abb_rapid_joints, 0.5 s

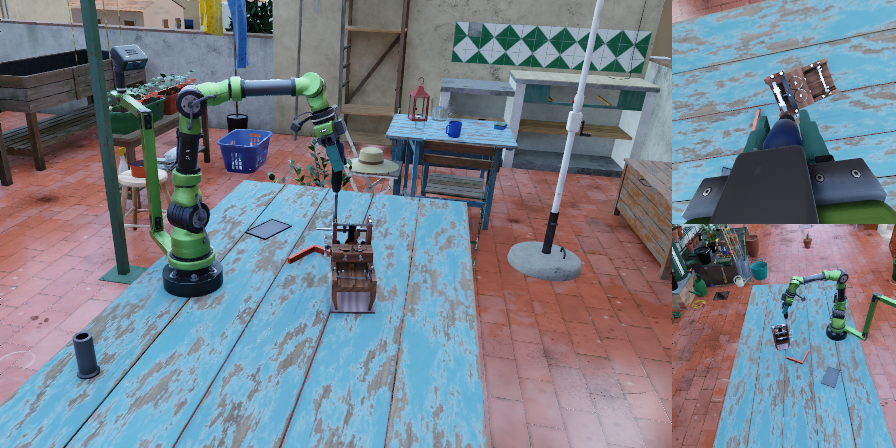R joints -24 1 -49 87 -33 86 -4, 364 -198 365, 26 -26 -93, -71 -71 0, 39. Camera -461 -1364 811, 53 75 -40, 83 -56 4
MoveAbsJ [-24.1,0.6,-49.0,87.1,-32.5,85.8,-3.8], vmax, fine, tool0;
g_MoveTo 38.7;

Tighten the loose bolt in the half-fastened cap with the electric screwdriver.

MoveAbsJ [-22.2,1.1,-50.1,82.5,-32.7,90.6,-9.2], vmax, fine, tool0;
g_MoveTo 0.2;
